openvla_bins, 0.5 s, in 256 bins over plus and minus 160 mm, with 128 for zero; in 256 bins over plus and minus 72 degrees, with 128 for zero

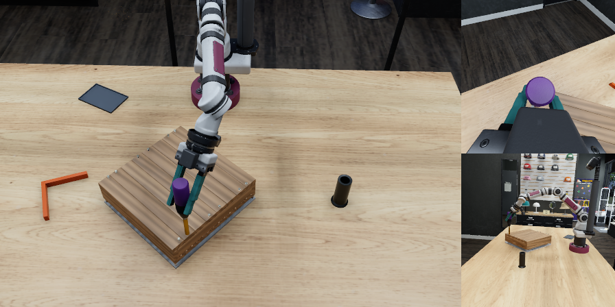R -114 115 1046, -33 91 23, -84 -40 36, 36. Camera 1080, -1 -67 -74

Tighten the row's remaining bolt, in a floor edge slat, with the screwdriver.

114 128 106 128 128 128 3
